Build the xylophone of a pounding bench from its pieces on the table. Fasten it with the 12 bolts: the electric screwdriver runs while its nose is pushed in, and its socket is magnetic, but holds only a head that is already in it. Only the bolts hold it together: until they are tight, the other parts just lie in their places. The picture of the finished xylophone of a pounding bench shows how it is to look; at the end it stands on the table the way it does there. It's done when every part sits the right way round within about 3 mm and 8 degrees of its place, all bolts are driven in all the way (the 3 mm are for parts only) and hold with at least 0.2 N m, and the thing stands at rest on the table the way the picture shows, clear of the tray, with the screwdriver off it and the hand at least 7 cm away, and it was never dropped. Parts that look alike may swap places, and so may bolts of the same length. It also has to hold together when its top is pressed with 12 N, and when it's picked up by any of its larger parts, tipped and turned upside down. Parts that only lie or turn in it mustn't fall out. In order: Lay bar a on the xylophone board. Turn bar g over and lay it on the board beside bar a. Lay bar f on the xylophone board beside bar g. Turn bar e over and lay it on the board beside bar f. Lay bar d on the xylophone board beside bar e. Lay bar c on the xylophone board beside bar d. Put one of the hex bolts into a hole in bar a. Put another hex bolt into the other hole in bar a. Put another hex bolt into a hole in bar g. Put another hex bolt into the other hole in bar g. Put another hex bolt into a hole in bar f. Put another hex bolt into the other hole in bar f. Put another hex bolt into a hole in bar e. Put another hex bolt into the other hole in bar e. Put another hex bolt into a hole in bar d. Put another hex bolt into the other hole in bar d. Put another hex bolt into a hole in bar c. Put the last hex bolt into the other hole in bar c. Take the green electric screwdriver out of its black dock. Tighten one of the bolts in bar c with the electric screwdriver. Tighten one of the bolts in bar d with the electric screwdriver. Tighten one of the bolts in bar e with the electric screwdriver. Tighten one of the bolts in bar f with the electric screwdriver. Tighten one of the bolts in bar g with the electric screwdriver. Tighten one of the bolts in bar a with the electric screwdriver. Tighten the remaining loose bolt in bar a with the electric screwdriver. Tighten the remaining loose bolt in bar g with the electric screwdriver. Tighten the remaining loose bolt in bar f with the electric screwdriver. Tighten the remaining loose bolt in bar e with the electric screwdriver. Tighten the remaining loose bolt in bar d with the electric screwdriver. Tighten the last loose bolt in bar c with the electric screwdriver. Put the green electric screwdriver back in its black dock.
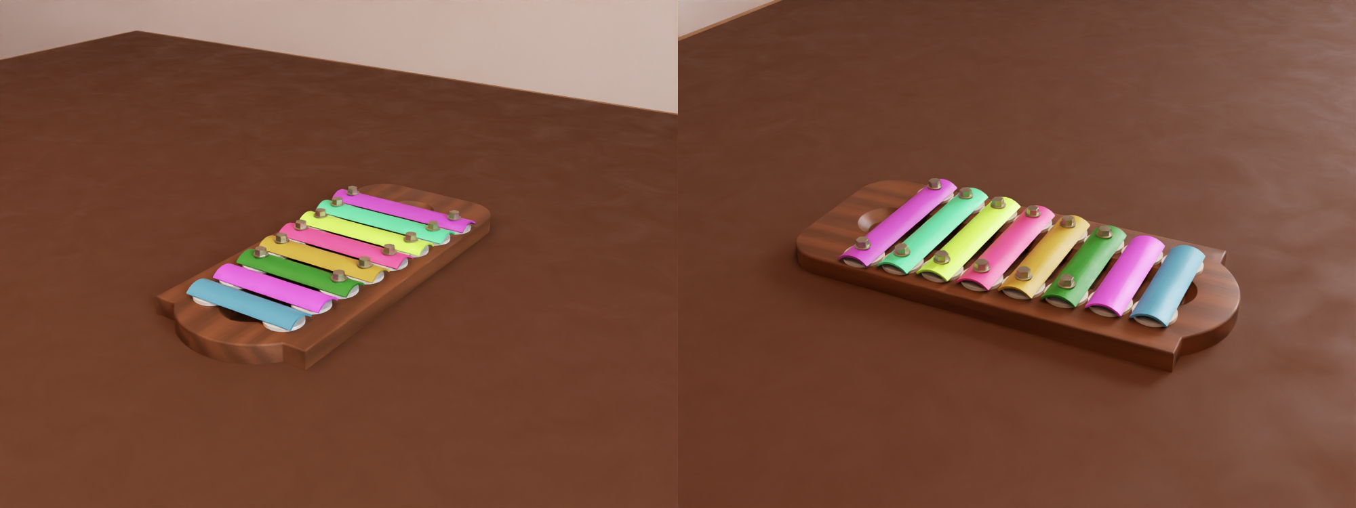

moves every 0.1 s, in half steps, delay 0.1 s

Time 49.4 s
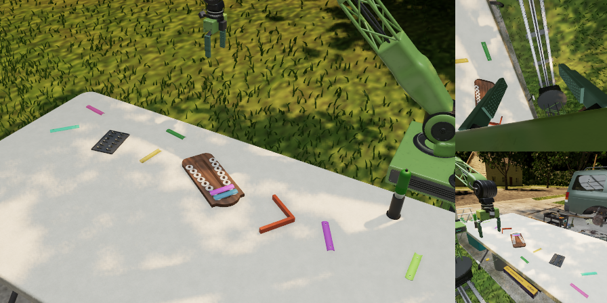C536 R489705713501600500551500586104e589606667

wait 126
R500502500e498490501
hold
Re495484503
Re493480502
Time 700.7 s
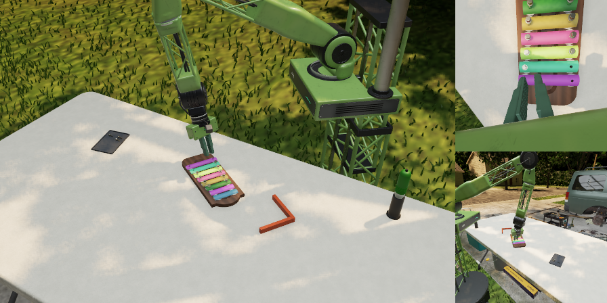C536 R482769612521595478422503437014e453593623

R454492523529524508500
R456494523527524507500
R452496522527526507500
R452498522525526507500
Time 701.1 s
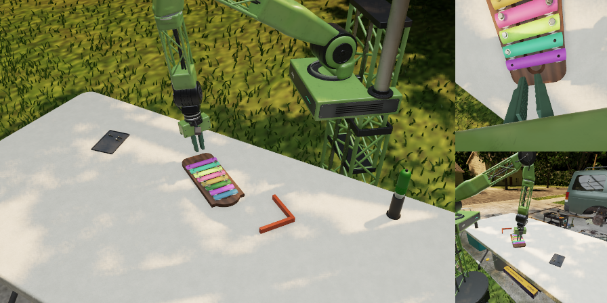C536 R472768618513599495412510454014e457588620

R452498524525526507500
R450500523523528506500
R450502522524530504500
R452500522524530504500
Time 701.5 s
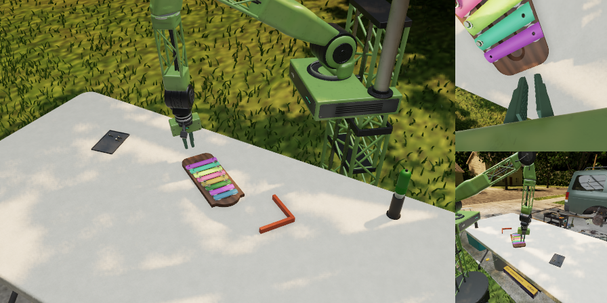C536 R462768624509599511404512475014e458588618

R455498521521528506500
R457498521519530505500
R457500521520532503500
R457500521520532503500
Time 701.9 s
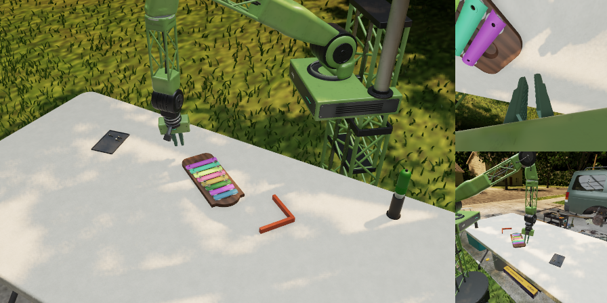C536 R451767630511596526401510504014e456591618

R456500523517530505500
R456500523515532504500
R457500521516532502500
R457502519516532502500
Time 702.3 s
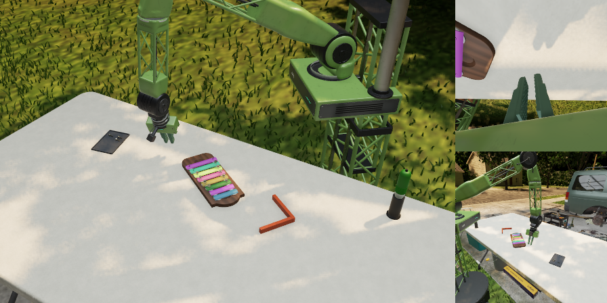C536 R441767636517592535405506530014e453595620

R459504520514534502500
R461502520512534501500
R461498520512534501500
R462498518512534501500
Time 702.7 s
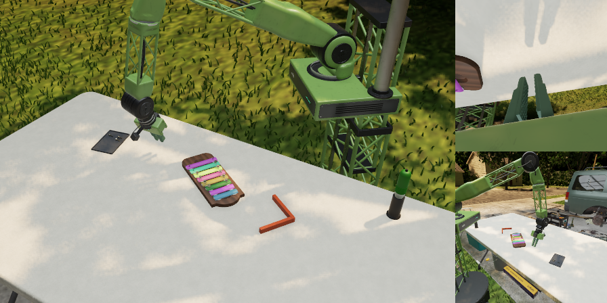C536 R432767640526589538416501554014e449600625

R460498518511534499500
R460498518509536498500
R458498517509536498500
R460500518507534498500
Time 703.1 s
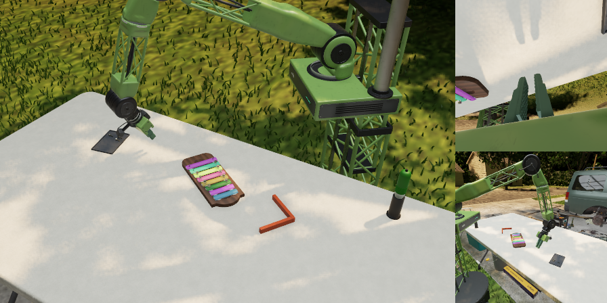C536 R424766645537585537434497575014e445606631

R460504518507534498500
R461500520507536496500
R461500520505536495500
R459500520504536495500
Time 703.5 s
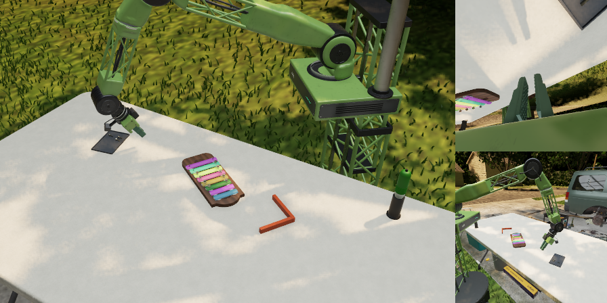C536 R415766649548582530456494590014e440613640

R459500520504536495500
R458502517502536494500
R457502519500536492500
R455502519500536492500
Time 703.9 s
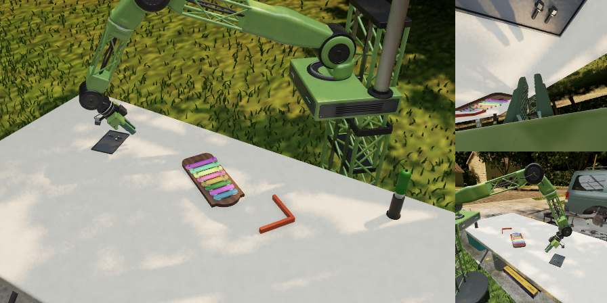C536 R408766652557580518479493598014e436619647

R454502516498534491500
R456500517496534491500
R455500519496534491500
R453502520495534488500
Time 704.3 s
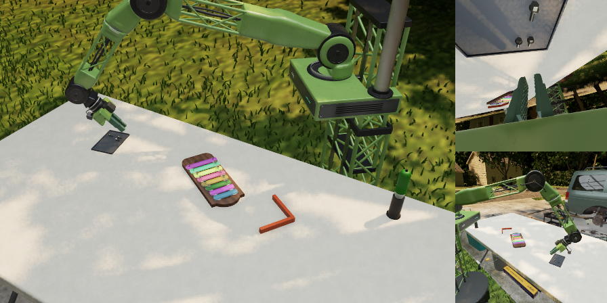C536 R397766657566575498509495599014e431633661

R451504520493534488500
R453510520491532487500
R456512517491530487500
R461518512492522490500
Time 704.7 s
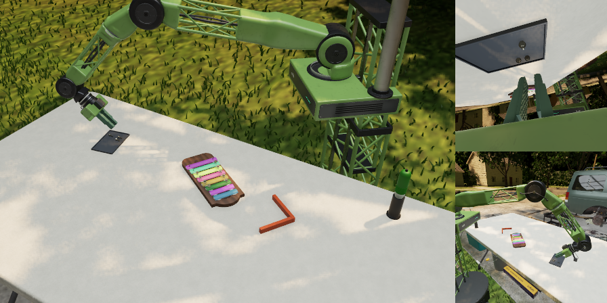C536 R386767661570568477533498595014e428649673

R470520510493516494500
R479520507
R486518506
R489516501
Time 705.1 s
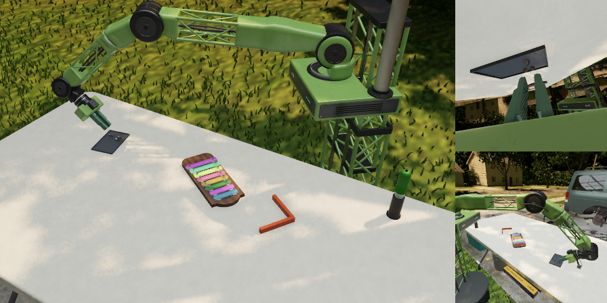C536 R380770663570564468542500591014e427659677

R491512502
R496508501
R496506501
R496504501
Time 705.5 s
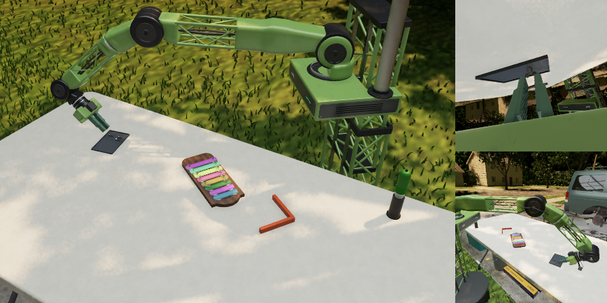C536 R378773663570564468542500591014e427664677

hold
R498500499
hold
hold
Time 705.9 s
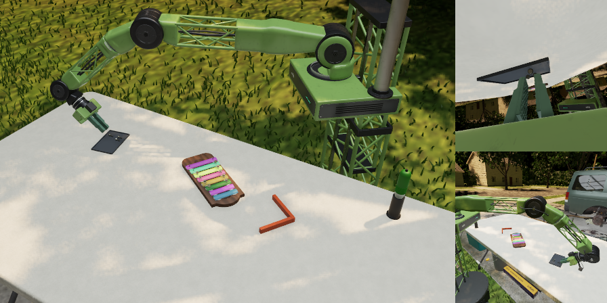C536 R378773663570564468542500591014e427665677

hold
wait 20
R505504497
R514508494501496498500
R519508493499492498500
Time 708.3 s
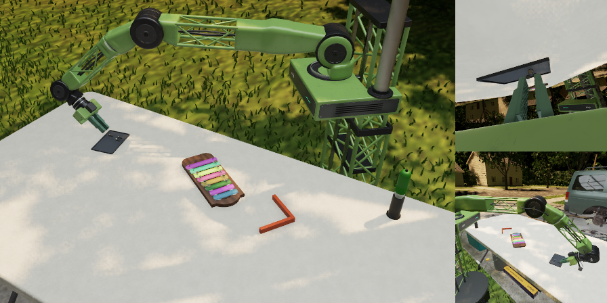C536 R379774663570564469541500591014e427664676

R516510494500494500500
R511508497500496500500
R509508496500498500500
R505510497
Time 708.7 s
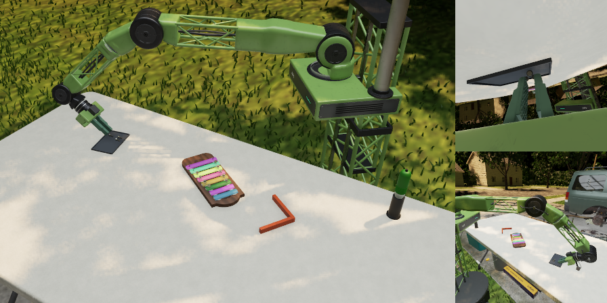C536 R382776662572563471537500593014e427664675

R502506499
R502504501
R502504501
hold
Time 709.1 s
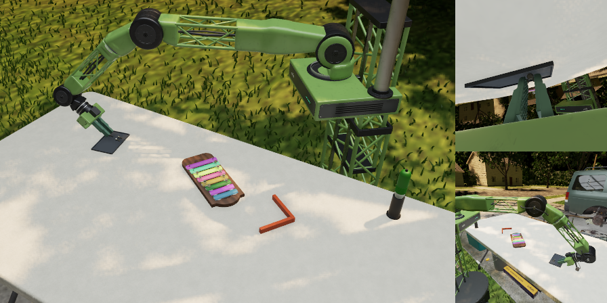C536 R383777661572564471537500593014e427664675

hold
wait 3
R500500500500500500486
hold
hold
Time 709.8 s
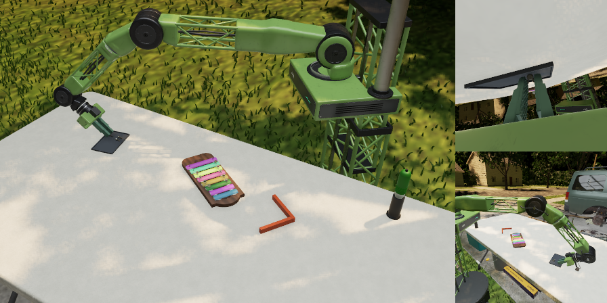C536 R383777661572564471537500593009e427664675

hold
hold
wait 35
R502488499
R507472498501498502500
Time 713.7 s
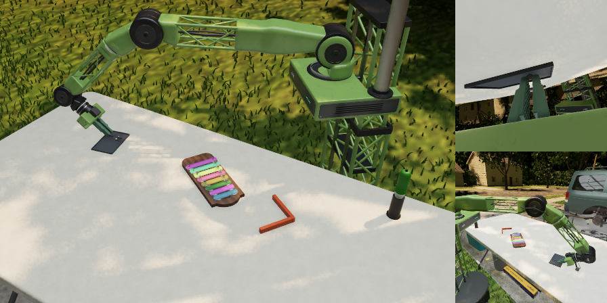C536 R383777661572564471538500593008e427663675

R517466492506490508500
R525472484509482511500
R533482478513474514500
R538490475514470516500
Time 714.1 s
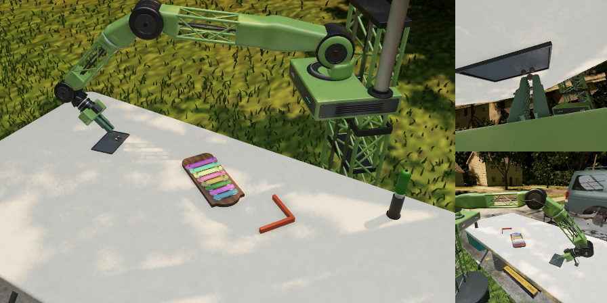C536 R387771659570569481529497596008e428647667

R540492476512468516500
R539492478508468515500
R539494478506468514500
R537496477506466514500
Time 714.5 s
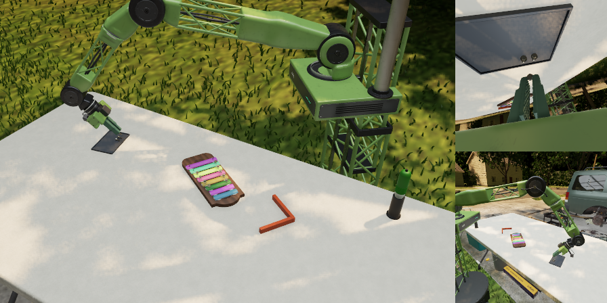C536 R396770654563578503506492599008e432631655

R536500477505466514500
R536502477503466513500
R536500477501466513500
R536498477501466511500
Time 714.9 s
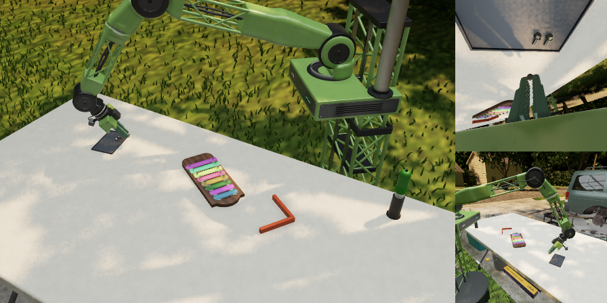C536 R404770649551583520481488597008e437620643

R536498477499466510500
R534498476497466510500
R536496477495466509500
R536498477493464509500
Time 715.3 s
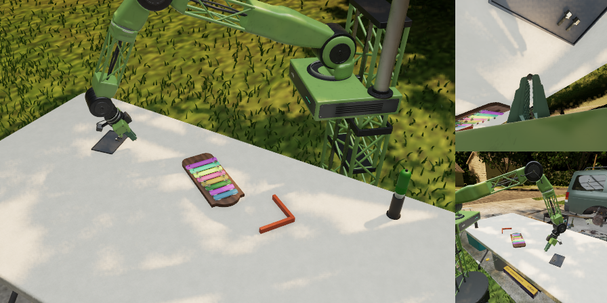C536 R410770645539587530460487591008e441613635

R536498475493466509500
R539500473492466506500
R539498473490466506500
R538498475490466506500
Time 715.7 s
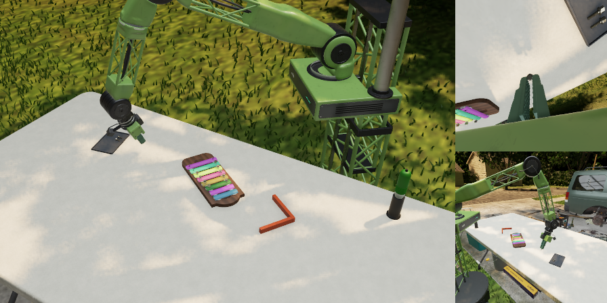C536 R419770638523591534435488575008e447603626

R537498473488466505500
R537498473486468505500
R537500473484468504500
R537500471484468504500
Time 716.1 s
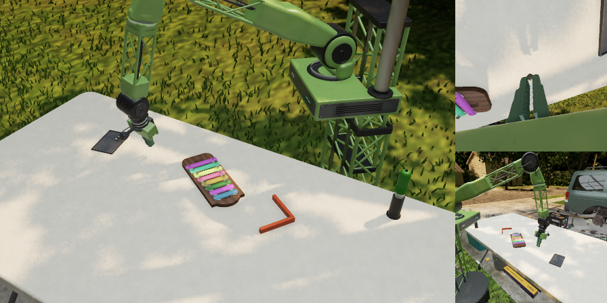C536 R427770632511595530418492557008e452597621

R537500471482468503500
R537500473481470501500
R536502475481470501500
R537500473481470503500
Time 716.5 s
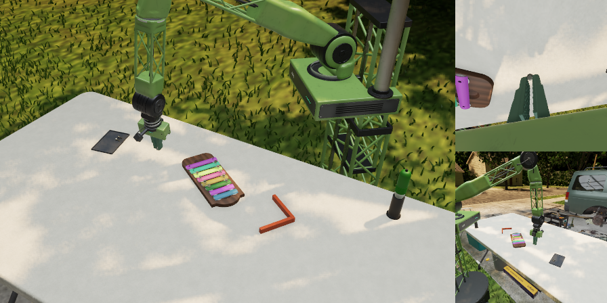C536 R434770625503598519407496536008e454593620

R539498471479472502500
R541498472477472500500
R543500472476472497500
R545502471474474497500
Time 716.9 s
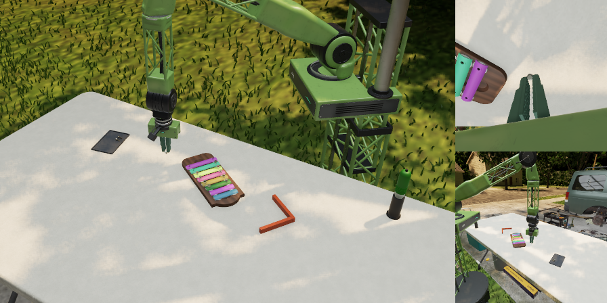C536 R443770618499600503401499515008e456590621

R546502469473476499500
R548502470471476498500
R546500469472476496500
R546500469472476494500
